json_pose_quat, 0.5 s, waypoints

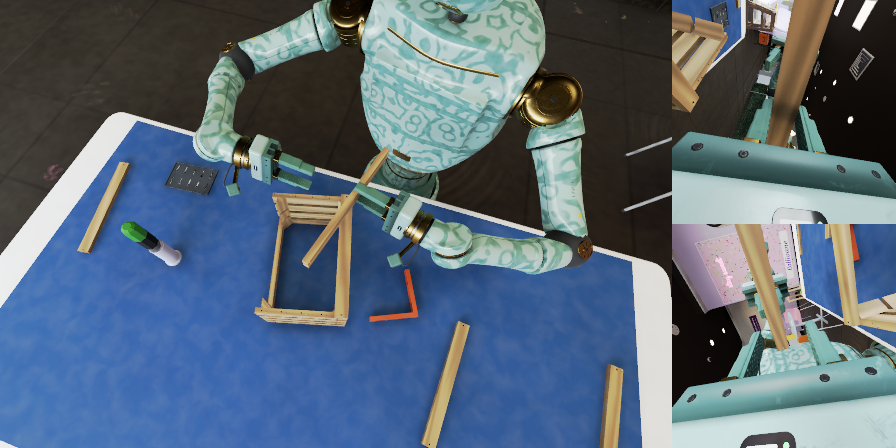R 469 -110 316, -25 95 -17, 4 -17 -98, 55. L 442 8 321, -1 -100 0, 0 0 100, 30. Base. Camera 750 132 910, -34 -20 -92, -54 84 2
{"right": {"position": [0.469, -0.110, 0.316], "rotation": [0.638, -0.759, -0.098, 0.082], "gripper": 0.055}, "left": {"position": [0.442, 0.008, 0.321], "rotation": [0.705, 0.709, -0.001, -0.004], "gripper": 0.030}, "base": [0.000, 0.000, 0.000]}

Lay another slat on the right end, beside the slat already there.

{"right": {"position": [0.477, -0.038, 0.320], "rotation": [0.708, -0.706, 0.003, 0.000]}, "left": {"rotation": [0.706, 0.708, -0.002, -0.003], "gripper": 0.020}}
